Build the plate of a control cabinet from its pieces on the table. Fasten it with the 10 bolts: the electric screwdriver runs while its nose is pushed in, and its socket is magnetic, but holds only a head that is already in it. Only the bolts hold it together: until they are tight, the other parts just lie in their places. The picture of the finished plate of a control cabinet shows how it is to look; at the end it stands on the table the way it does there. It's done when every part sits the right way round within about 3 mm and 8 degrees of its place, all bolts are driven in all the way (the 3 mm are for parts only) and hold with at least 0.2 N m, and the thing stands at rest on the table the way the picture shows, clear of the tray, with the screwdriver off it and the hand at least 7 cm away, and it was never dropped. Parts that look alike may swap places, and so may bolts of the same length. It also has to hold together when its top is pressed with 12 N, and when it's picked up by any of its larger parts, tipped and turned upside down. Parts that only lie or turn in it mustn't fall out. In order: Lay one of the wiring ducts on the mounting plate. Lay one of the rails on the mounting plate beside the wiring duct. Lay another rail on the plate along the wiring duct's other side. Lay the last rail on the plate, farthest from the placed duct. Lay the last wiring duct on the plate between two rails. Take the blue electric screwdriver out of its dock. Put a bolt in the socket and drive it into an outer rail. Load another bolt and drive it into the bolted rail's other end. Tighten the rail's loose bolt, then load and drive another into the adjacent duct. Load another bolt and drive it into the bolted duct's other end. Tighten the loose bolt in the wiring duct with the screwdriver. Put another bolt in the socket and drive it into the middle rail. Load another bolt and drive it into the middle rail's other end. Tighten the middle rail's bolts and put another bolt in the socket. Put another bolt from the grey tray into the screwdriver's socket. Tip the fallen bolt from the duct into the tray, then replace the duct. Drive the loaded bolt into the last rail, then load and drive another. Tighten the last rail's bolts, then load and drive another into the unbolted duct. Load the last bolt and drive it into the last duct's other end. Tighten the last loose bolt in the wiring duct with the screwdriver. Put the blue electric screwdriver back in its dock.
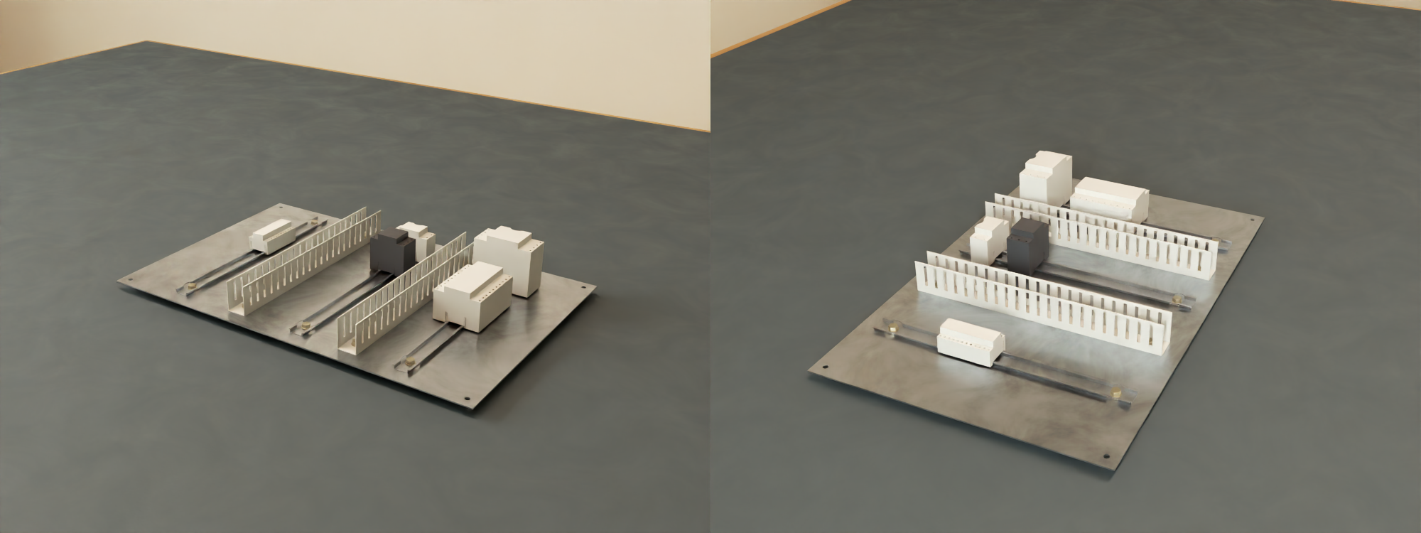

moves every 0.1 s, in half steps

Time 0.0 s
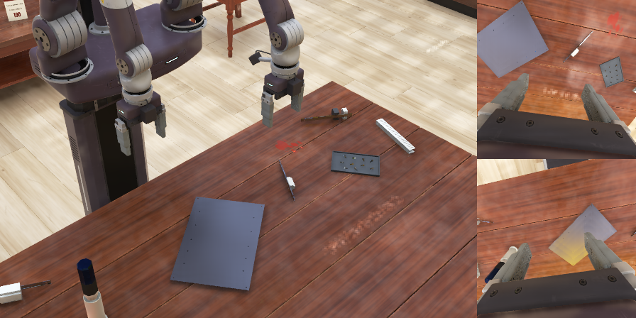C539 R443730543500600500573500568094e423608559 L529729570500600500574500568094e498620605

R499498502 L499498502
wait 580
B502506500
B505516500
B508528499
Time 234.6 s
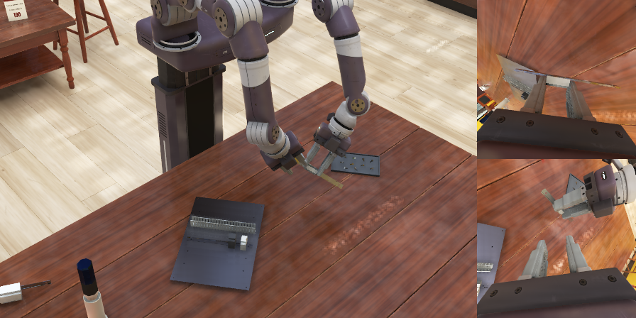C539 R540760558542580542581446522034e501649556 L553782580451584477587544476037e563676626

R523486520496468491500 L507492495475528495500
R522486519496470491500 L507492495475528495500
R519488515498476492500 L506492497476528494500
R512492511498484495500 L506492497476528494500
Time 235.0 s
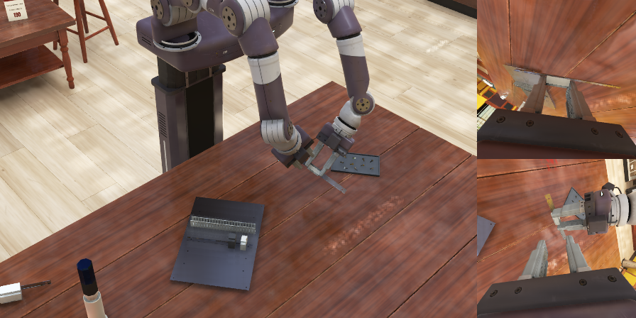C539 R546757562537579549569441542034e505650558 L555781578448581473579533448037e564677628

R507498508499490497500 L505492496476528494500
R506508510499496497500 L505492498478526495500
R510522519 L505494498480520496500
R518540530 L503496499486514497500
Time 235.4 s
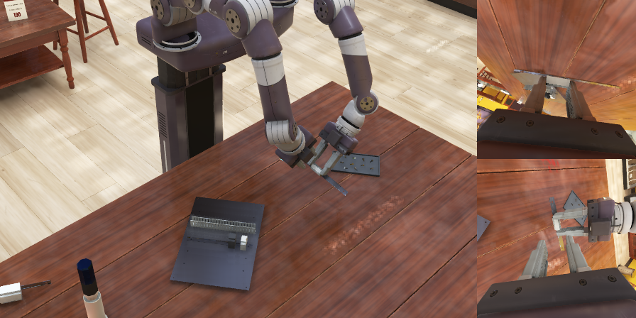C539 R548759564536578551566440545034e507652559 L557780577446579470569520430037e564679630

R522552535 L500498500492508498500
R524554539
R522548535 L499498502
R515536527
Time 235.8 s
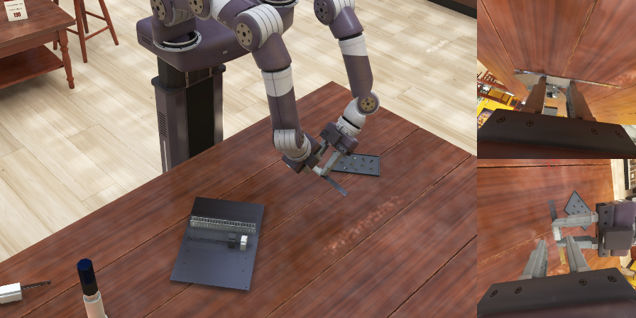C539 R553770571536578551566440545034e512661562 L557779577446578469566517427037e564679630

R509520516
R502508508
hold
hold
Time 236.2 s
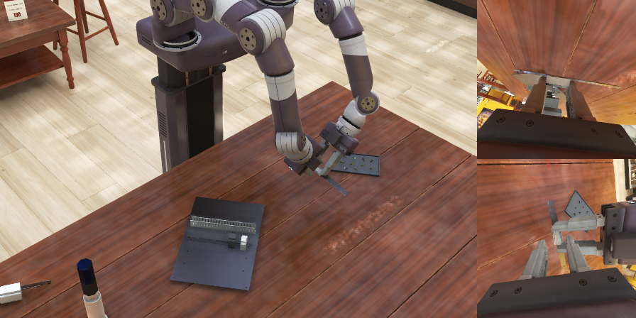C539 R554773574536578551566440545034e514664563 L557779577446578469566517427037e564679630

hold
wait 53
R502502505
R506510510
R512520516500498500500
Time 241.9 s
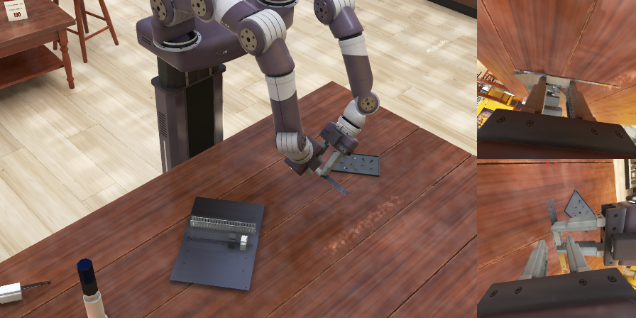C539 R554774574536578551566440545034e514665563 L557779577446578469566517427037e564679630

R515528522
R514530524
R509524521502500501500
R506516515
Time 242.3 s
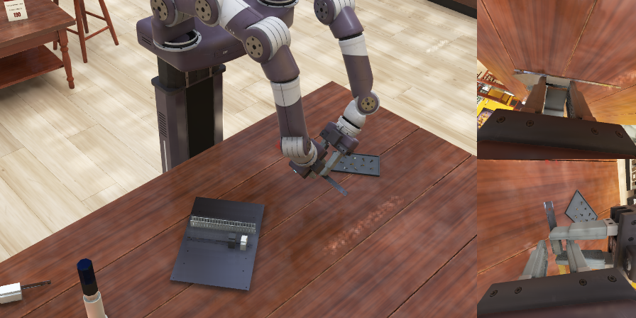C539 R558780578535578552566440545034e517671566 L557779577446578469566517427037e564679630

R504508509
R502504505
hold
hold
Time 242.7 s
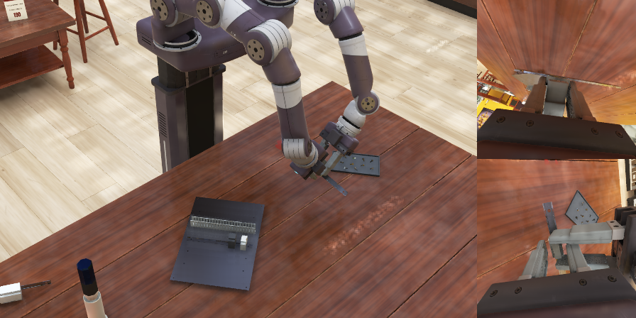C539 R558782580535578552566440545034e518673567 L557779577446578469566517427037e564679630

R499496502498500499476
hold
hold
R499498502
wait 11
